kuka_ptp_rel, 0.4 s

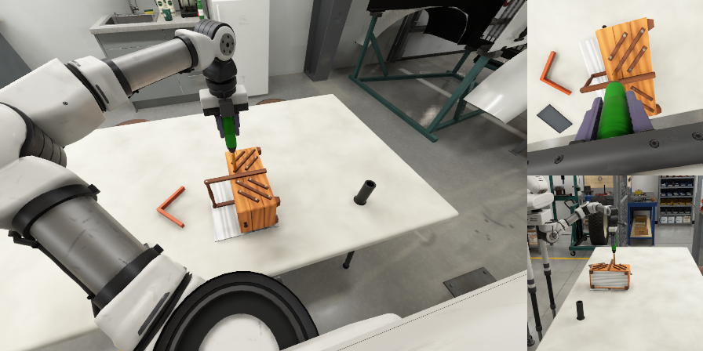R joints -48 115 83 100 65 91 -53, 721 -55 320, 1 0 -100, -2 -100 0, 32. Torso joints 640. Base. Head -16 49. Camera 244 -21 669, 63 -18 -76, -27 -96 0

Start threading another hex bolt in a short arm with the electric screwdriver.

PTP_REL {A1 0.14, A2 -1.60, A3 -2.65, A4 -0.63, A5 1.13, A6 2.93, A7 -0.60}
GRIP(22.7)
SET_torso({t1 1.6})
